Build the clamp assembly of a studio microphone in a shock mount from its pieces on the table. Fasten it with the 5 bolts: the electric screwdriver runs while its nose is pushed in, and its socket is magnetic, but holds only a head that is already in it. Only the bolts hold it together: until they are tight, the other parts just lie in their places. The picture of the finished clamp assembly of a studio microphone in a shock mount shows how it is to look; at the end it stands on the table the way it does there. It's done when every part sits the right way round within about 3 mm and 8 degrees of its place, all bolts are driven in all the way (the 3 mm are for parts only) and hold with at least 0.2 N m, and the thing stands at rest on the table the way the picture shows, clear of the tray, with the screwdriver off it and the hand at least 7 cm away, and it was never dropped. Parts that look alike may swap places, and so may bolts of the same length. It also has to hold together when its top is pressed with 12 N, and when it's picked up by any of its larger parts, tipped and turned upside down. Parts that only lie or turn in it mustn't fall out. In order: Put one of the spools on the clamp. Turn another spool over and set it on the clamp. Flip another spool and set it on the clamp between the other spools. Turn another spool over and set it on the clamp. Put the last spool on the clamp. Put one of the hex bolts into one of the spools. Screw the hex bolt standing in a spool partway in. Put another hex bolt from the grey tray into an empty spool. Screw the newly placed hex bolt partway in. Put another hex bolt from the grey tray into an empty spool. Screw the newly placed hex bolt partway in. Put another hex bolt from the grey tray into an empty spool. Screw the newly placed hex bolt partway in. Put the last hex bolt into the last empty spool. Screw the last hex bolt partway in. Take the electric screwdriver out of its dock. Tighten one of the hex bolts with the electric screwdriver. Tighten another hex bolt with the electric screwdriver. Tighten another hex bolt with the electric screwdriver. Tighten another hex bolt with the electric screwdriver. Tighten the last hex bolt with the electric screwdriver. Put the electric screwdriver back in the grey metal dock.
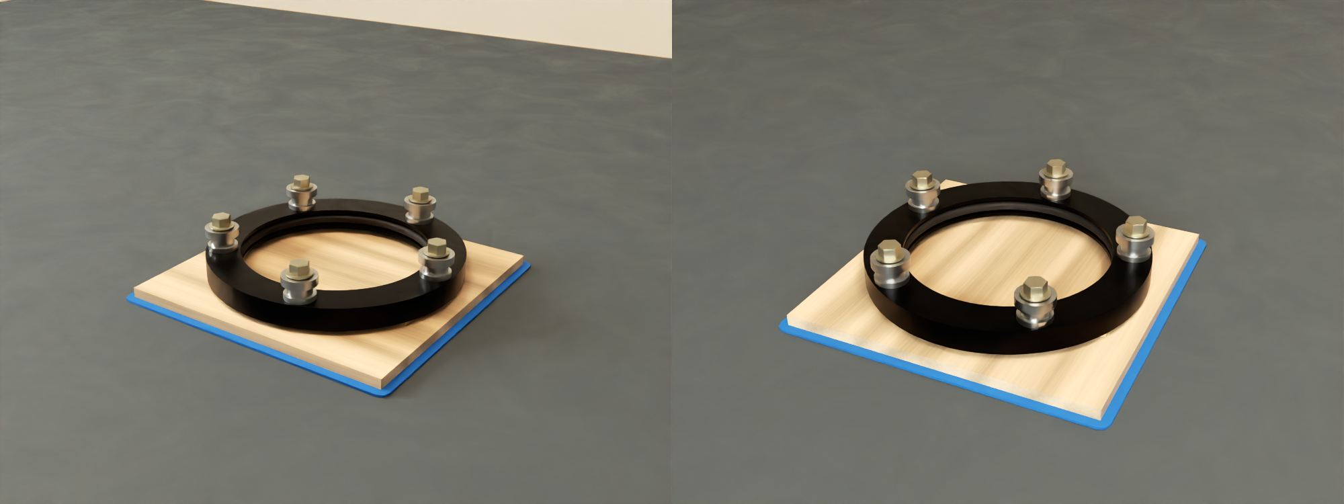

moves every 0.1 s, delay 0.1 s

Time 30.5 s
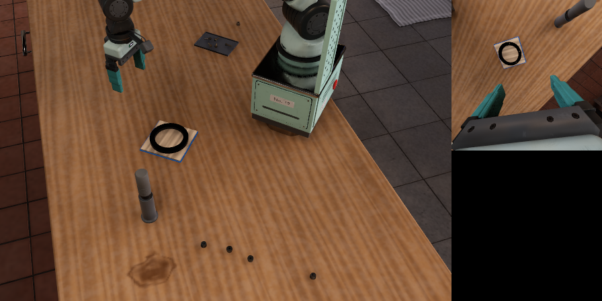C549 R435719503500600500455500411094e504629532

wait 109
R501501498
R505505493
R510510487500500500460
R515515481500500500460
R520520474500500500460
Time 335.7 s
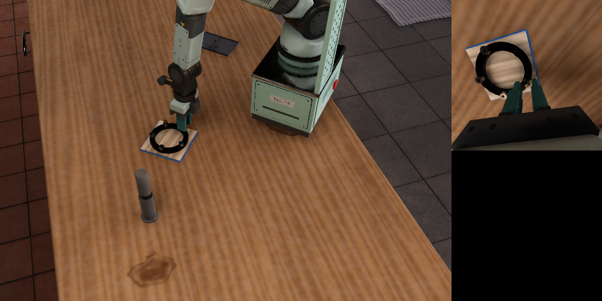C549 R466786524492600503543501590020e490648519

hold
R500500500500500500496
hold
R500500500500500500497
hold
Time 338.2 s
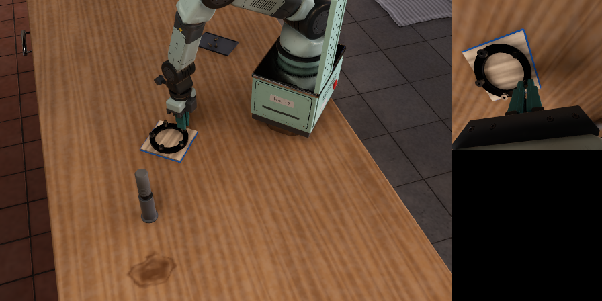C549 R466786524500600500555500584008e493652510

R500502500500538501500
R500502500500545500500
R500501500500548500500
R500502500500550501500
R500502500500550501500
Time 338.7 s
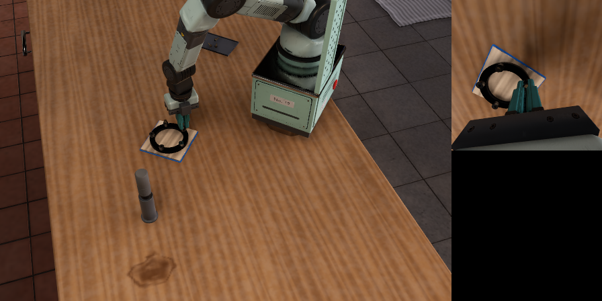C549 R466786524499600500598501521008e497654502

R500502500499550501500
R500501499499550501500
R500501500500550501500
R500501500500549501500
R499502500500549501500
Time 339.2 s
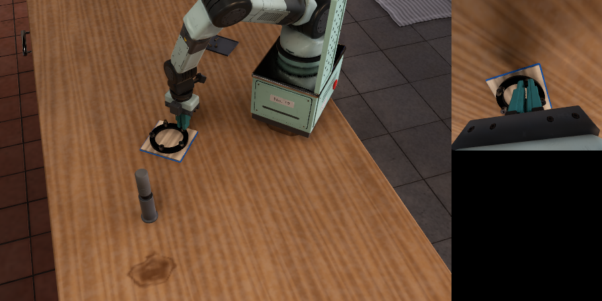C549 R466786524497600501572503431008e499657497

R499501500500550501500
R499501500500549501500
R500501500500549501500
R500501501499549501500
R500501501499547501500
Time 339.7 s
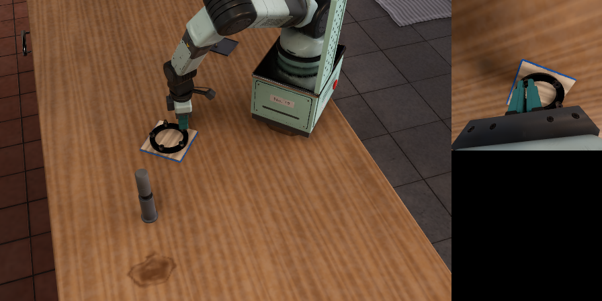C549 R466786524498600502501502400008e502659493

R500501501500546501500
R500501501500538500500
R500501501500530500500
R500501501500519500500
hold
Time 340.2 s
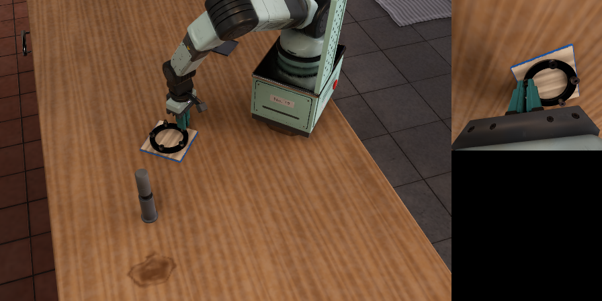C549 R466786524499600503443501418008e503661491

hold
hold
hold
Re496495507
hold
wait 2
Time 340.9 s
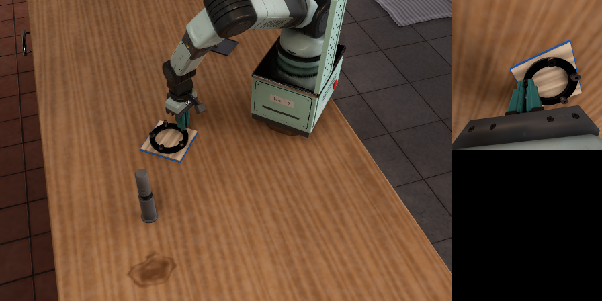C549 R466786524499600503441501419008e502660493

R500500500
R500499500
hold
hold
hold
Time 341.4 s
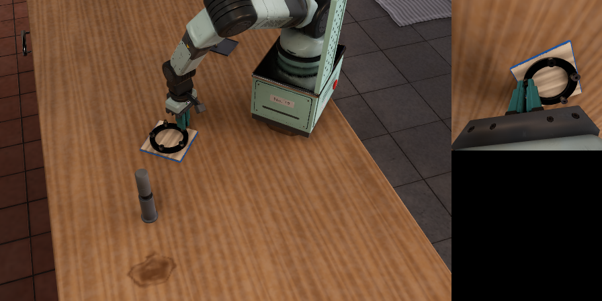C549 R466786524499600503442502419008e502660493

hold
hold
Re498496505
hold
R500500501
R500501500500500500516
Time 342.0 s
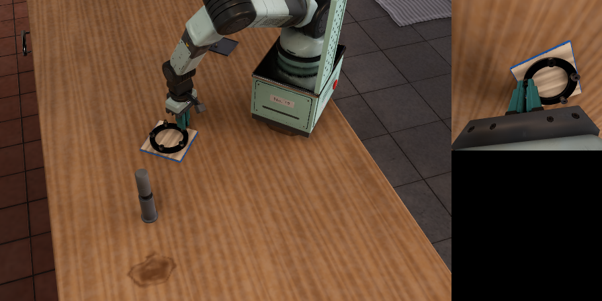C549 R466786524499600503442502419008e501659494

R500501500
hold
hold
hold
hold
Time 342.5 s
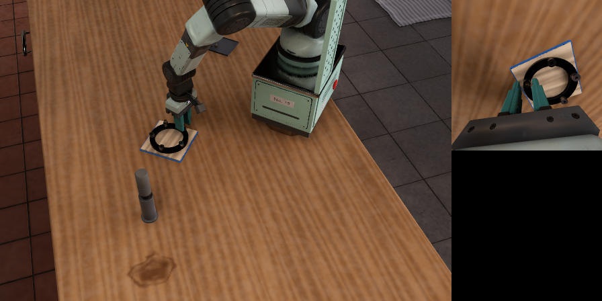C549 R466786524499600503442502419024e501659494

hold
hold
hold
Re498497504
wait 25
R500500500500495500500
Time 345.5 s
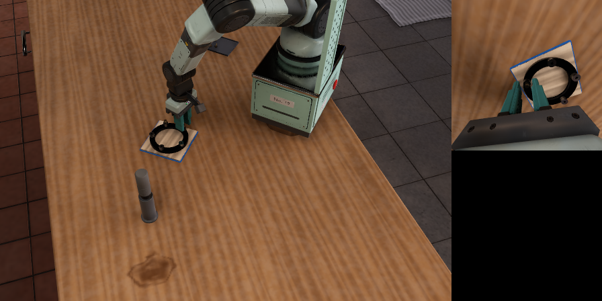C549 R466786524499600503442502419024e500658495

R500500500499481500500
R500500500499467499500
R500500499499458499500
R500500500500454500500
R501500500500452500500
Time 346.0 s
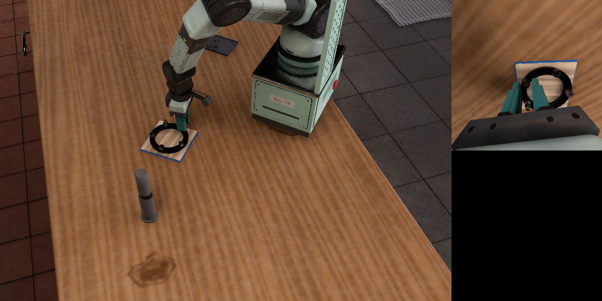C549 R466786524498600501496501400024e498655500

R501499500500452500500
R501500500500452500500
R500500500500451500500
R500500499500452500500
R500500500500451500500e491493521
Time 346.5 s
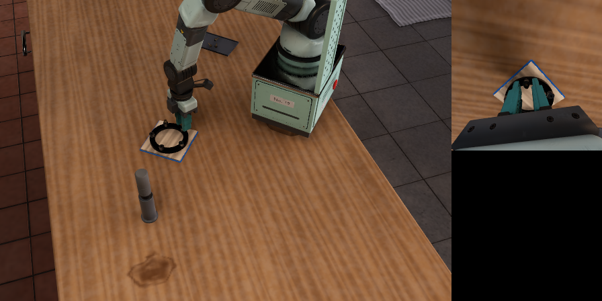C549 R466786524498600500573501432024e494652509

R500500500500451500500
R500500500500452500500
R500500499500451500500
R500500499500451500500e493497518
R500500500500452500500
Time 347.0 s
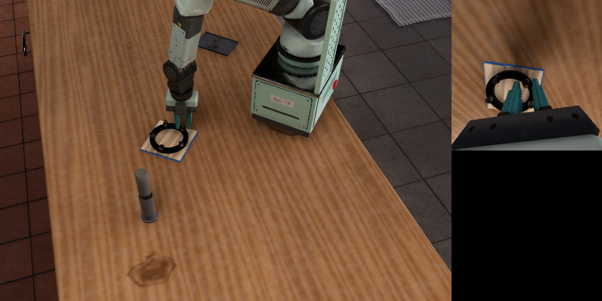C549 R466786523499600499599501513024e490649519

R500500501500452500500
R500500500500452500500
R500500500500453500500
R500500500500458500500e499500503
R500500500500468500500
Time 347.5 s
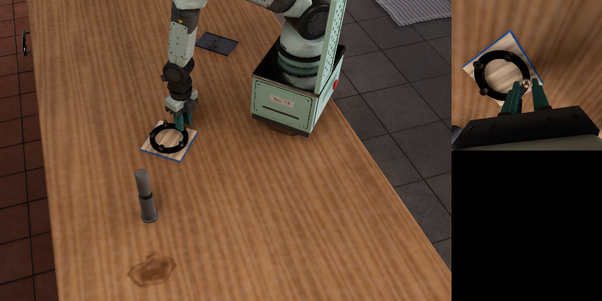C549 R466786524500600499551501586024e488649524

R500500500500483500500
R500500500
hold
hold
hold
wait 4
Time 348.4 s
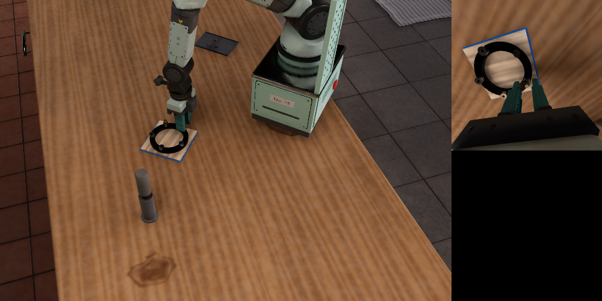C549 R466786523500600499544501590024e488649524

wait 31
R500500501501500500500
R500499501501500500496
hold
hold
R500500500500500500496
hold
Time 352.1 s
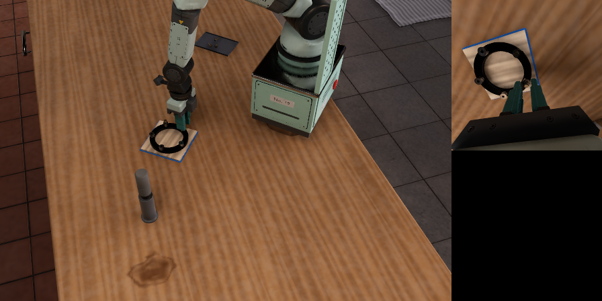C549 R466786524500600499544500590016e488649523

R500500500500500500496
hold
R500500500500500500497
hold
R500500500500500500497
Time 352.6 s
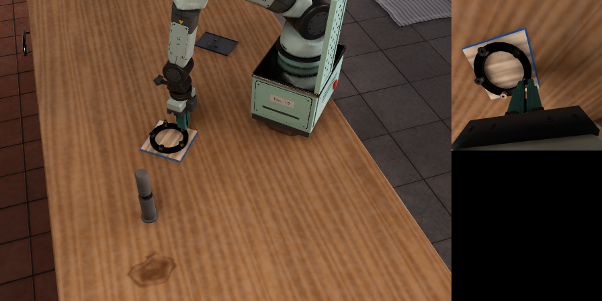C549 R466786524500600500544500590009e488649523

hold
hold
hold
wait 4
Re508504477
hold
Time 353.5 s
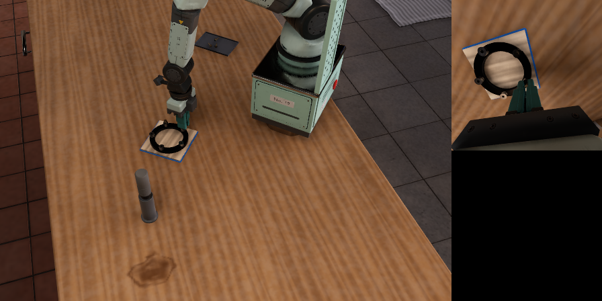C549 R466786524501600500544500590007e489649520

hold
R499500500
R500499499
R501499499
R502499499
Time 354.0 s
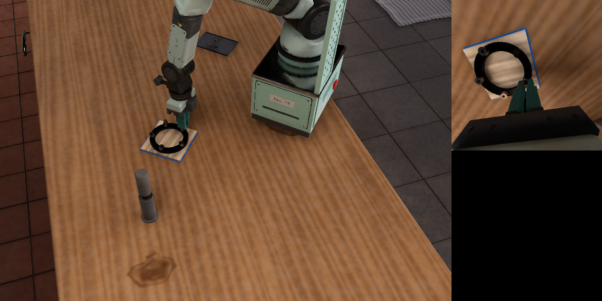C549 R466786523500600500544500590007e491649517

hold
hold
hold
hold
hold
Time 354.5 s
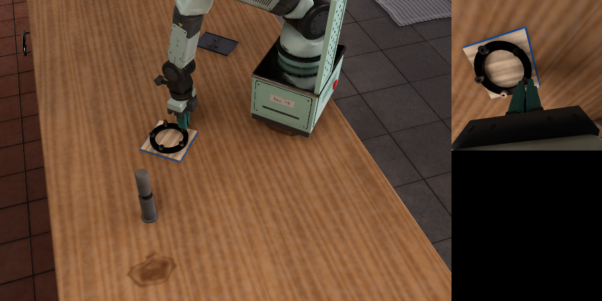C549 R466786523500600500544500590007e491649517

hold
R500501500
hold
R500501500
R500501500
hold
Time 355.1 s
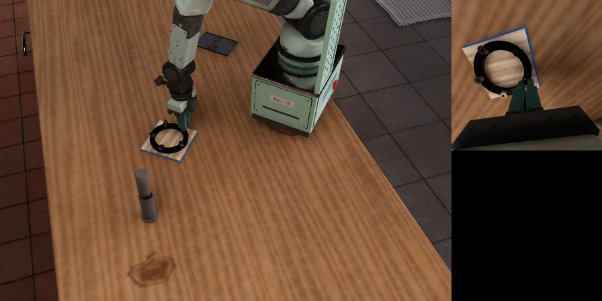C549 R466786523500600500544500590007e491650517

hold
hold
hold
Re503502492
hold
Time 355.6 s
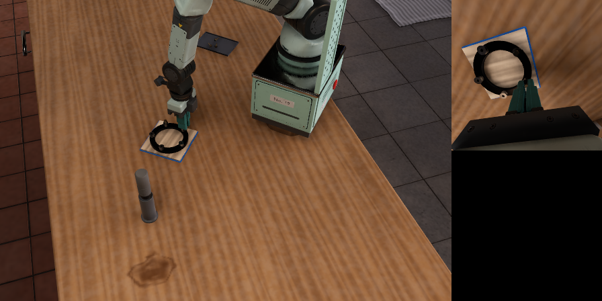C549 R466786523501600499544500590007e491650516

R500500500500499500517
hold
hold
hold
hold
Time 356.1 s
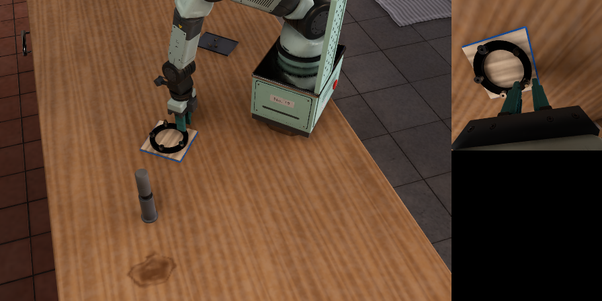C549 R466786523501600499543500590024e491650515

hold
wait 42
R500500500501500502500
R499500501503500506500
R499500501503500507496
hold
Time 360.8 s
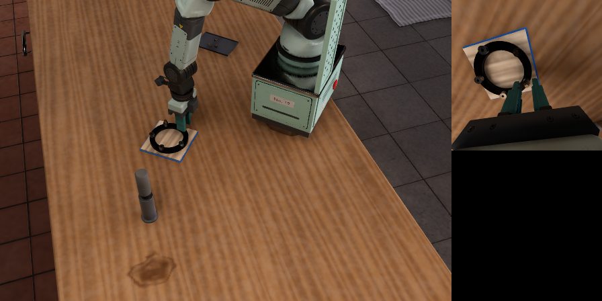C549 R466786524495600502543500590024e491649517

R500499500500500501496
R500499500500500500496
R500500500500500500496
R500501500500500500496
R500500500500500500496
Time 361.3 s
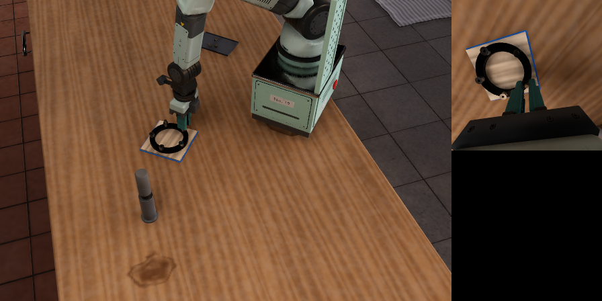C549 R466786524493600503543501590012e491648518

R500500500500500500497
R500500500500500500497
hold
hold
R500500500500500500497
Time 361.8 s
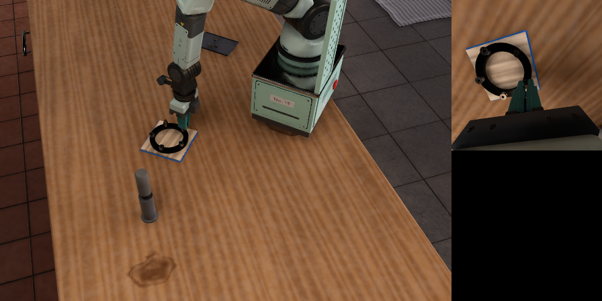C549 R466786524493600503543501590008e491648518

R500500500499500498500
R499500500498500494500
R499500500498500493500
hold
hold
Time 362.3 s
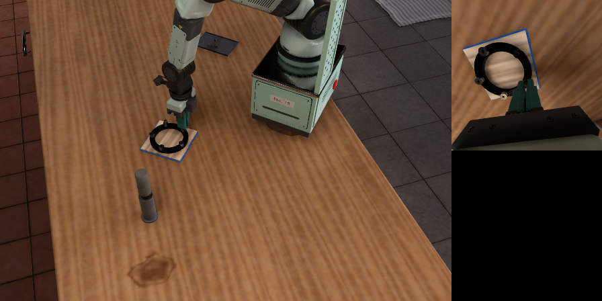C549 R466786524500600500543500590007e492650514

hold
hold
Re504504488
hold
hold
hold
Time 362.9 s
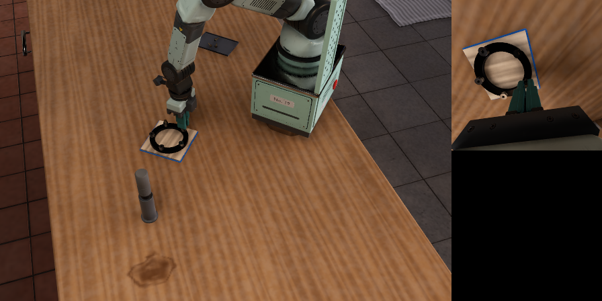C549 R466786524500600500543500590007e493651511

R500501500
R500501500499501500500
R500502500499509500500
R500502500500519500500
R500502500500530500500
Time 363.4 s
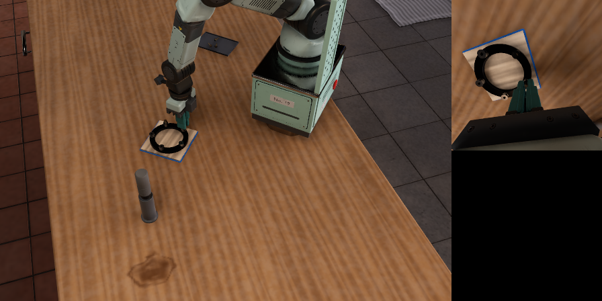C549 R466786524500600500554500584007e493651510

R500501500500539500500
R500502500500545500500
R500502500500548500500
R500502500500549501500
R500502500501549501500
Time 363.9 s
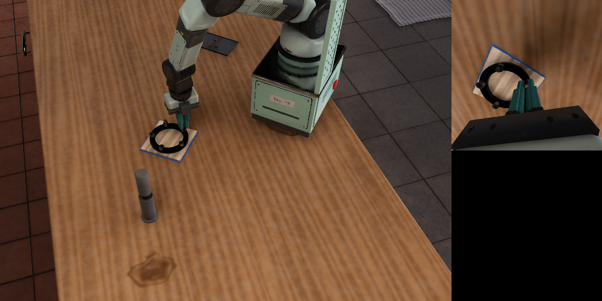C549 R466786524499600499599501513007e496654504

R500502500501550500500
R500502501500550500500
R500501501500550501500
R500501501500550501500
R500502501500551501500
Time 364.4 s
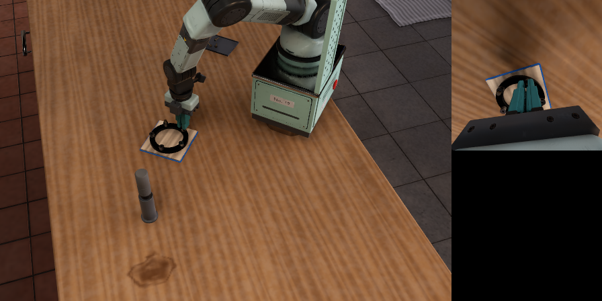C549 R466786524498600501578502438007e499657497

R499502501500550500500
R499502501500549500500
R500501500501550501500
R500501500501549501500
R499501501500547501500
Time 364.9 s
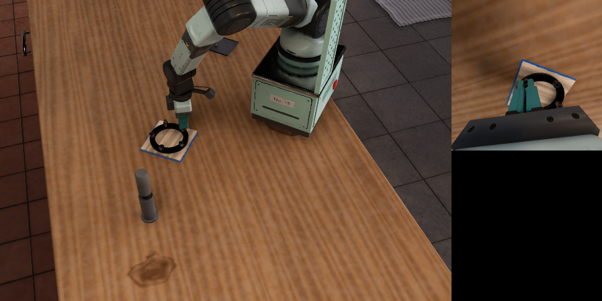C549 R466786524499600503500503400007e502660493

R499501501500545501500
R499501501500539501500
R499501501500531501500
R499501501500519501500
hold
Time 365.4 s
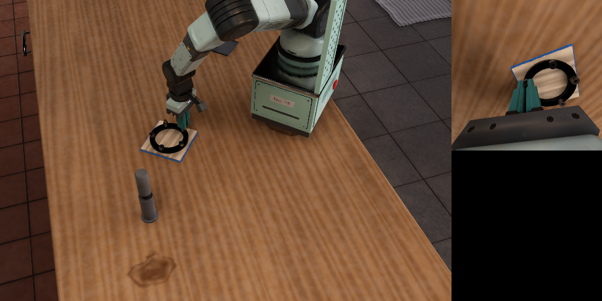C549 R466786524499600502443501418007e503661491

hold
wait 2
Re496495507
hold
R499500501
hold
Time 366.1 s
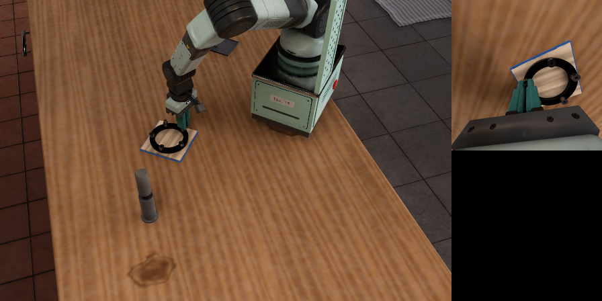C549 R466786524499600502442501419007e502660492

R499499501
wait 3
R499499501501500500500
hold
hold
Re498495506
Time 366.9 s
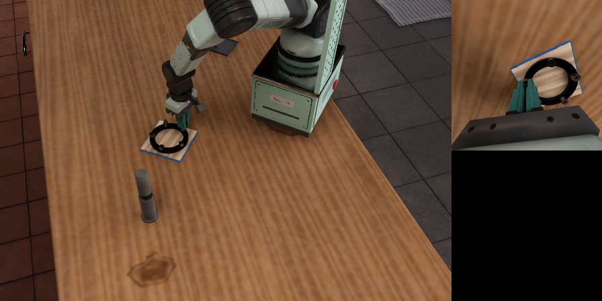C549 R466786524500600503441502419007e502660492

hold
hold
hold
R499499500
hold
hold
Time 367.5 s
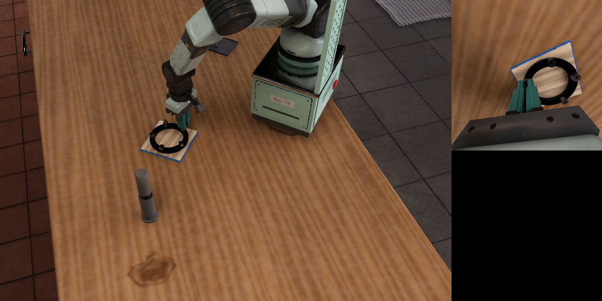C549 R466786524499600503442502419007e501659494

hold
hold
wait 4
R501501500500500500517
hold
hold
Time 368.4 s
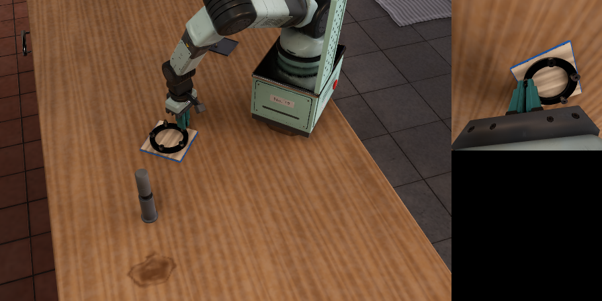C549 R466786524499600503442502419014e501659494

hold
hold
hold
hold
hold
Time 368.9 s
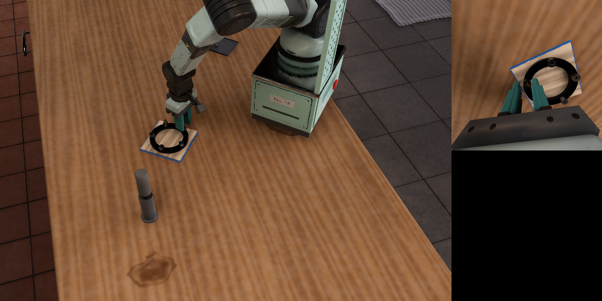C549 R466786524499600503442502419024e501659494

hold
Re496496506
hold
hold
hold
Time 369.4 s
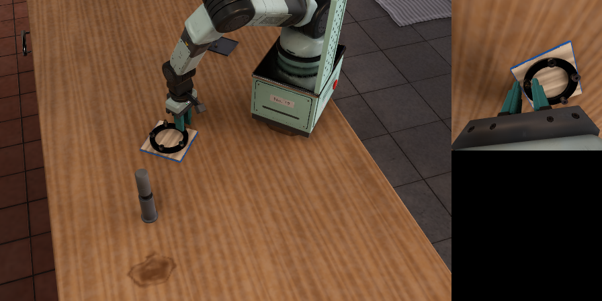C549 R466786524499600503442502419024e501658495

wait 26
R499500500500496500500
R499500500499482500500
R500500500498468500500
R501499500499459499500
R500500500500454500500
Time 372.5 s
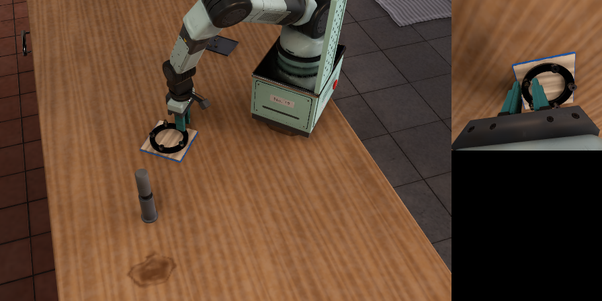C549 R466786524499600501486501401024e498656499

R500500499500452500500
R500500500500452500500
R500500500500452500500
R500500500500452500500
R500500500500451500500
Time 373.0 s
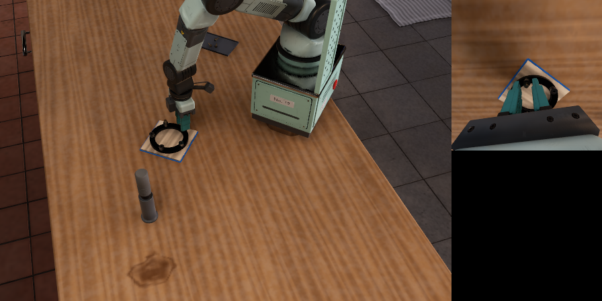C549 R465786524498600500559501420024e495652508

R500500500500452500500
R500500500500451500500
R501500499500452500500
R500500499500451500500
R500499500500452500500e493496518
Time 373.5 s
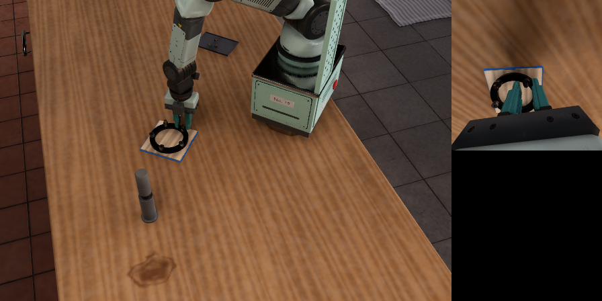C549 R466786524499600499600501494024e491650517

R500500500500452500500
R500500500500452500500
R500500500500451500500
R500500500500454500500
R500500500500458500500e498500504
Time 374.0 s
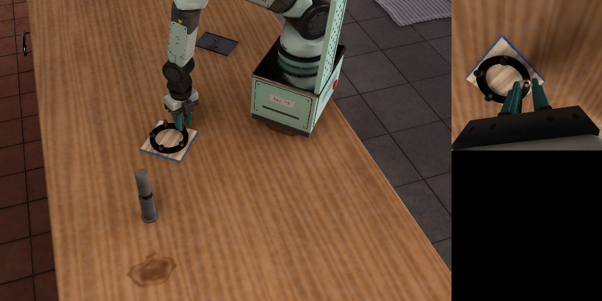C549 R466786523500600499569501572024e488649523

R500500500500466500500
R500500500500481500500e500500498
R500500500
hold
hold
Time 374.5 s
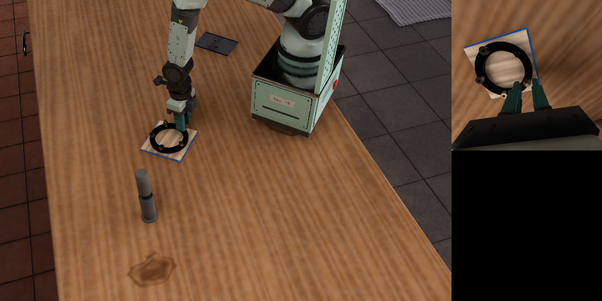C549 R466786523501600499543501590024e488649523

hold
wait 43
R499501501501500500496
hold
R499500501
R500500500500500500496
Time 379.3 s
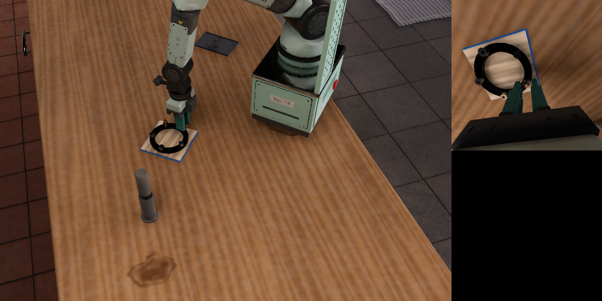C549 R465786524501600500543500590020e488649522

R500500500
R500500500500500500496
hold
R500500500500500500497
hold
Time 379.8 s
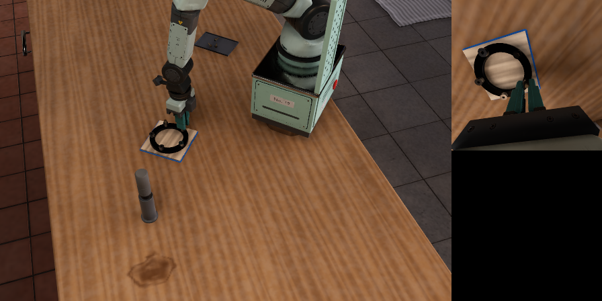C549 R465786524501600500543500590009e488649522

R500500500500500500497
hold
hold
hold
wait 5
Re507503480
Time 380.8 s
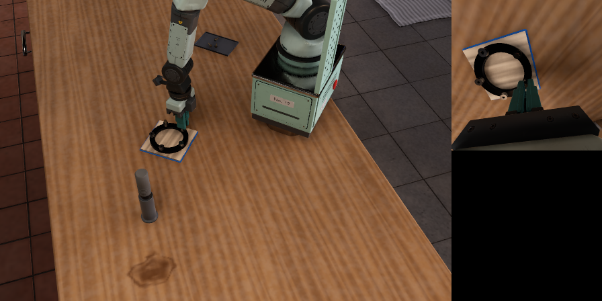C549 R465786524501600500543500590007e488649522

hold
hold
R500499500
hold
R501499499
